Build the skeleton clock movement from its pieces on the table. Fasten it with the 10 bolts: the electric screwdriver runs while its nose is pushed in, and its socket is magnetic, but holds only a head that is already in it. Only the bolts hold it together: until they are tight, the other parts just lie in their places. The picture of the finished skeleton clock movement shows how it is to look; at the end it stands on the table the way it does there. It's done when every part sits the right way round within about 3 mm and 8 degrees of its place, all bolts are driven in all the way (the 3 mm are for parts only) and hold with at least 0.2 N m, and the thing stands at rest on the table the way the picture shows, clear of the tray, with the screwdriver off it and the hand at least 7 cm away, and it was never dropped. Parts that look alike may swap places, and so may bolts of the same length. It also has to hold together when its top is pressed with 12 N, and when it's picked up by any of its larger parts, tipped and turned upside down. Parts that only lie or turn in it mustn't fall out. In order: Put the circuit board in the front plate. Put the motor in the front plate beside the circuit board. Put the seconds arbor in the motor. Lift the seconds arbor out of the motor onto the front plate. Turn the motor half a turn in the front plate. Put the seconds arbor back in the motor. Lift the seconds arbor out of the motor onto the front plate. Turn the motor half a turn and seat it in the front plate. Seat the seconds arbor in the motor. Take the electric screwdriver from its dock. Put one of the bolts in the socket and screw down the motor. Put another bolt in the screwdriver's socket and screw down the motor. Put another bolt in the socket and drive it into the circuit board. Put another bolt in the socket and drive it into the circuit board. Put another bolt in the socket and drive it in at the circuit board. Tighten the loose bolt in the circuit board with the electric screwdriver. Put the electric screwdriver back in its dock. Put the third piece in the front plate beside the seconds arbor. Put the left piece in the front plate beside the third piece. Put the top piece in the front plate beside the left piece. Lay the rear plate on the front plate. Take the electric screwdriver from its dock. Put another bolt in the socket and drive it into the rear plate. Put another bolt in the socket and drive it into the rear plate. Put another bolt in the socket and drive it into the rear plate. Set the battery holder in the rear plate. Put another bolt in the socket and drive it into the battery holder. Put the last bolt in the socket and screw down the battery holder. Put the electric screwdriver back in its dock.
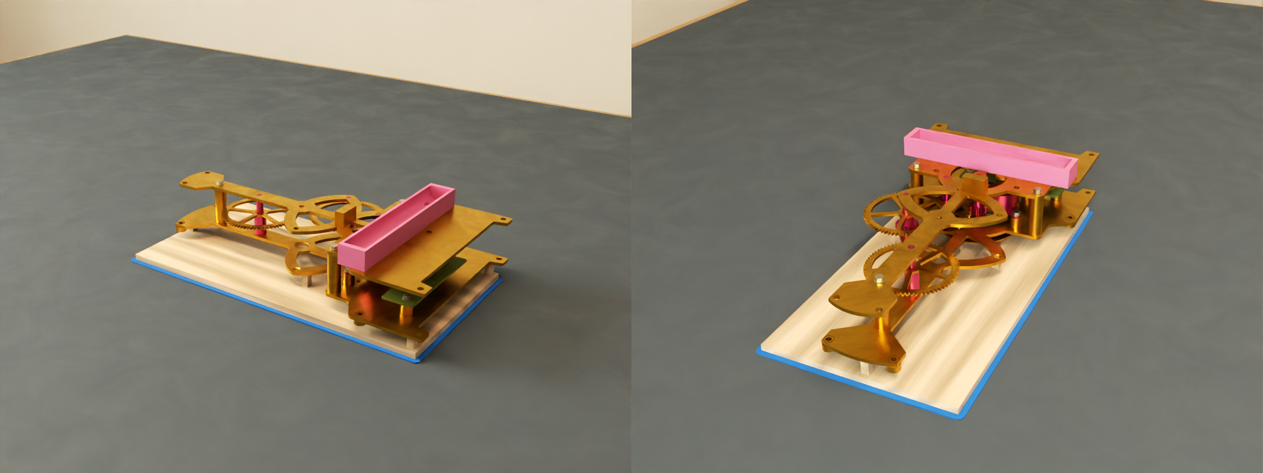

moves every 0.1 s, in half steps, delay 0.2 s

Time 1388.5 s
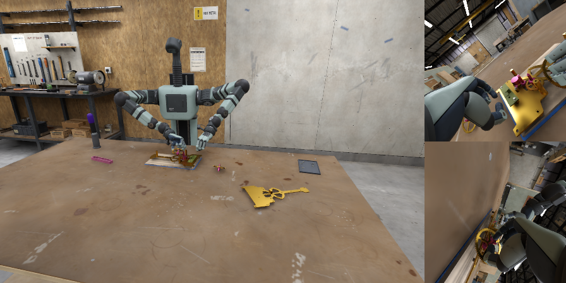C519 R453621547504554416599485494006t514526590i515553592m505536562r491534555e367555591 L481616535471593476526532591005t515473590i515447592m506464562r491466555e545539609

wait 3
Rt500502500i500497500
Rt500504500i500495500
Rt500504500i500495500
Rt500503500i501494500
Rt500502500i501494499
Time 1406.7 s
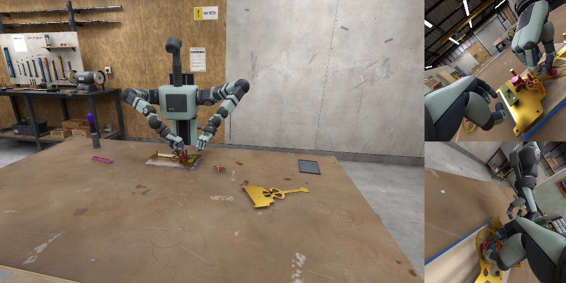C519 R453619542508600497600492500000t514531590i516545592m506538554r491535549e378549589 L481616535471593476526532591005t515473590i515447592m506464562r491466555e545539609

hold
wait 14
R499496504
hold
R499498501
hold
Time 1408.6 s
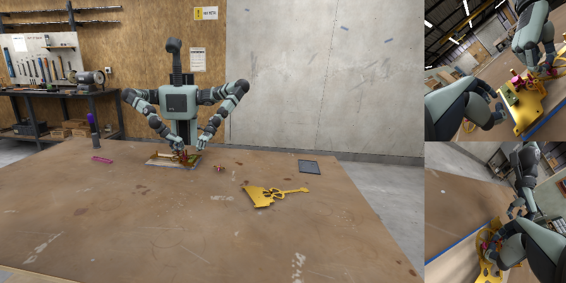C519 R453619543508600497600492500000t515531590i516545592m506538554r491535549e378549589 L481616535471593476526532591005t515473590i515447592m506464562r491466555e545539609

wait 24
R497498503
R497496503
hold
R497496503
hold
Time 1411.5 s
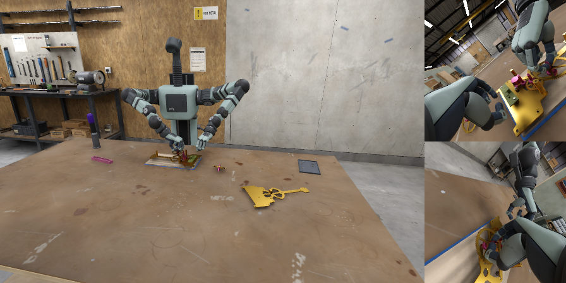C519 R453619542508600497600492500000t515531590i516545592m506538554r491535549e378549589 L481616535471593476526532591005t515473590i515447592m506464562r491466555e545539609

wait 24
R499500501
R499502501
hold
R497500503
R497500503
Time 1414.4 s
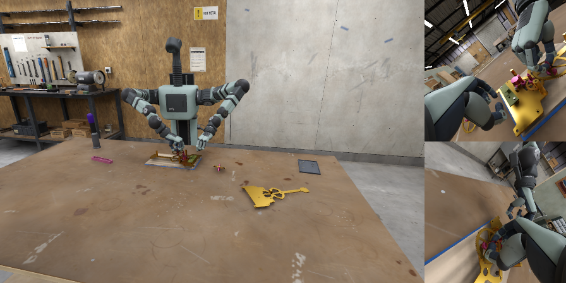C519 R453619542508600497600492500000t515531590i516545592m506538554r491535549e378549589 L481616535471593476526532591005t515473590i515447592m506464562r491466555e545539609

R499502504
hold
hold
R499498501
hold
hold
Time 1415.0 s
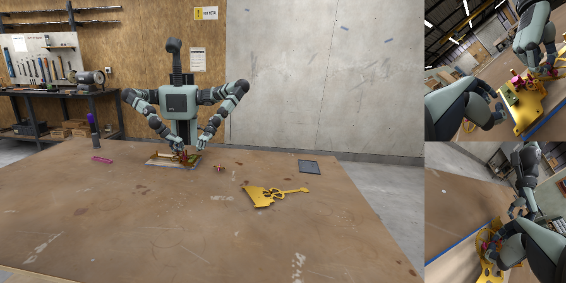C519 R453620543508600497600492500000t515531590i516545592m506538554r491535549e378549589 L481616535471593476526532591005t515473590i515447592m506464562r491466555e545539609

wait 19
Ri501497498
hold
hold
hold
hold
